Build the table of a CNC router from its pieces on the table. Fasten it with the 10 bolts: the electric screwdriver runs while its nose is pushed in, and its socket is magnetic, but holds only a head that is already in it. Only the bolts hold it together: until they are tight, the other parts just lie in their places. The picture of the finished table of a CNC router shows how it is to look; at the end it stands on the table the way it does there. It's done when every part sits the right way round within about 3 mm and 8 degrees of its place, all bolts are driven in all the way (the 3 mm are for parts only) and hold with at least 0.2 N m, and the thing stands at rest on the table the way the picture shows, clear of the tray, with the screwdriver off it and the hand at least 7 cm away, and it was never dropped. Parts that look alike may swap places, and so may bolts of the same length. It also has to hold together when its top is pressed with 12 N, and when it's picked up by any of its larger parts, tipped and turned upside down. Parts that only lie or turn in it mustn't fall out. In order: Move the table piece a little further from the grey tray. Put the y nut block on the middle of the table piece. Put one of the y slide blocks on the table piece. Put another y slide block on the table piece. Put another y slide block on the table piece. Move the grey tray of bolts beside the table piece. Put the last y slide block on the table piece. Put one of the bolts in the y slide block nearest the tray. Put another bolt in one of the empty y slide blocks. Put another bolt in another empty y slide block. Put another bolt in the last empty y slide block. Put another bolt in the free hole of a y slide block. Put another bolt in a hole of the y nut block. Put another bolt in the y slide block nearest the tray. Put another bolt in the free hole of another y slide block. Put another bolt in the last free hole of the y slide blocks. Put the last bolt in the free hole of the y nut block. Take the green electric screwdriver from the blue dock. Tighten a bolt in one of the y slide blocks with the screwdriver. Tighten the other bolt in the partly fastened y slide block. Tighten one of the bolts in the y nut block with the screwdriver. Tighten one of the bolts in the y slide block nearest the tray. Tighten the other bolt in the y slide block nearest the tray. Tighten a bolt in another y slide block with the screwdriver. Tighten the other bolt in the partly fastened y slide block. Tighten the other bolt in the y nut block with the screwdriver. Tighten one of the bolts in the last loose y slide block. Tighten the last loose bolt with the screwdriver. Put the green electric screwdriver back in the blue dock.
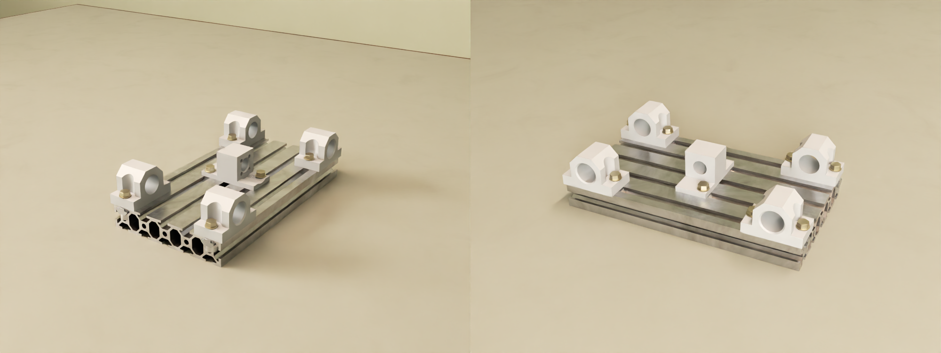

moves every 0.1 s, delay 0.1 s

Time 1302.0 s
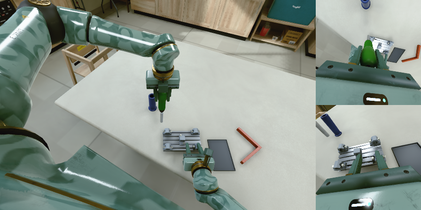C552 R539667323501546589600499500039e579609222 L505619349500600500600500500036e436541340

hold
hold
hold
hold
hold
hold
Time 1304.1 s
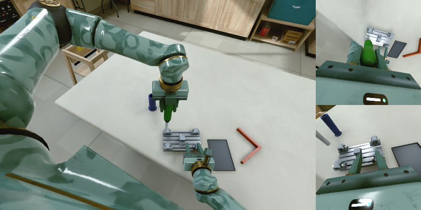C552 R539667323501546589600499500039e579609222 L511619334500600500600500500036e441542341

L514504471
L513509475
L508512483500501499500
L503513492
L500509499
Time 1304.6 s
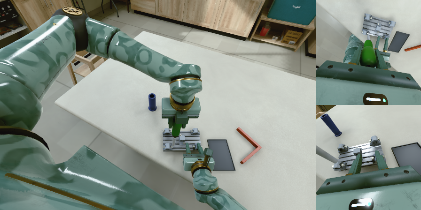C552 R539667323501546589600499500039e578609222 L517623320500600500600500500036e451546341

L499504500
hold
hold
hold
L500498500
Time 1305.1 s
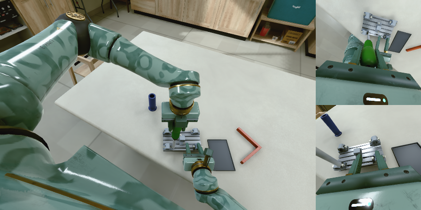C552 R539667323501546589600499500039e578609222 L517626320500600500600500500036e451548340

hold
hold
hold
hold
hold
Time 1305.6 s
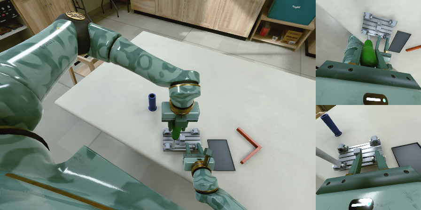C552 R539667323501546589600499500039e578609222 L517625320500600500600500500036e451548340

hold
hold
hold
hold
hold
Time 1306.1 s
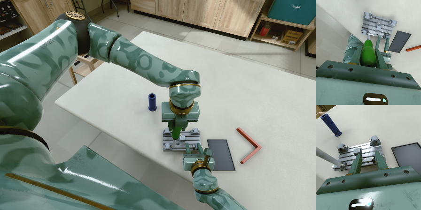C552 R539667323501546589600499500039e578609222 L517625320500600500600500500036e451548340

hold
hold
hold
hold
hold
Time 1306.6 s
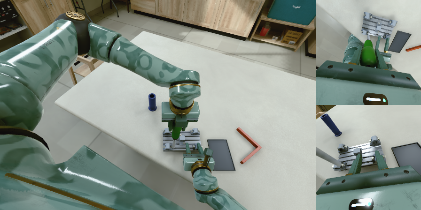C552 R539667323501546589600499500039e578609222 L517625320500600500600500500036e451548340

hold
hold
hold
hold
hold
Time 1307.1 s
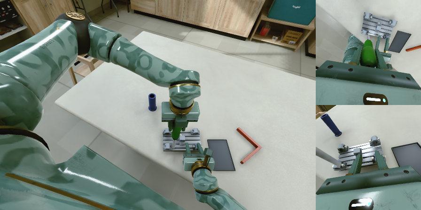C552 R539667323501546589600499500039e578609222 L517625320500600500600500500036e451548340

hold
hold
hold
hold
hold
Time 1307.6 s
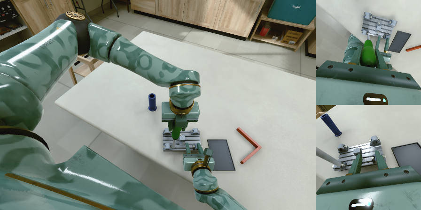C552 R539667323501546589600499500039e578609222 L517625320500600500600500500036e451548340

hold
hold
hold
hold
hold
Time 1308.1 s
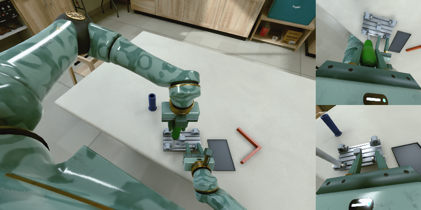C552 R539667323501546589600499500039e578609222 L517625320500600500600500500036e451548340

hold
hold
hold
hold
hold
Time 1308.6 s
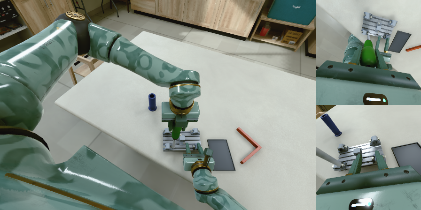C552 R539667323501546589600499500039e578609222 L517625320500600500600500500036e451548340

hold
hold
R500501499
R500497495
R500493488
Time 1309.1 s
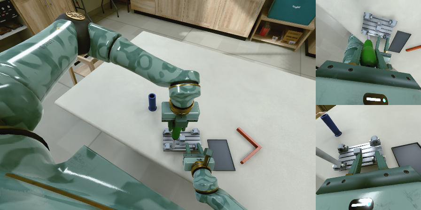C552 R539667322501547589600499500039e579609221 L517625320500600500600500500036e451548340

R499492481
R496495476
R483498481
R469499490
R461500496
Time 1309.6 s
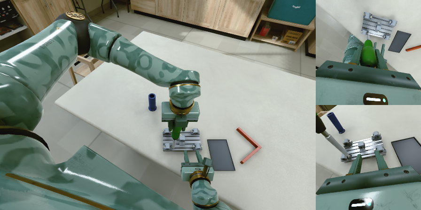C552 R534664313501547588600499500039e580610215 L517625320500600500600500500036e451548340

R461500500
R471501508
R482503515
R492502521
R498502521
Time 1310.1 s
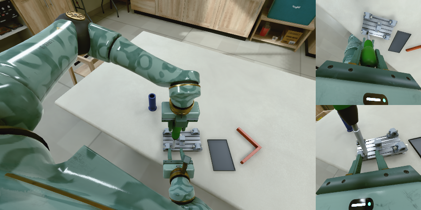C552 R519665317501546589600499499039e566613219 L517625320500600500600500500036e451548340

R501504513
R500506505
R500504501
hold
hold
